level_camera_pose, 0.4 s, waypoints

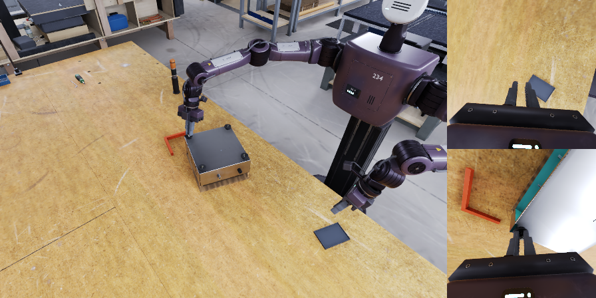R -156 835 961, -12 96 -26, 85 -3 -52, 8. L 379 783 516, -42 91 4, 64 26 72, 15. Base. Camera 1748, 0 70 71, 100 0 0
R461709490488596474585497448008 L595696379458591504564526572015 B500500500

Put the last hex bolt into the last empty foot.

R461709490488596474585497448023 L595696379458591505564526572015
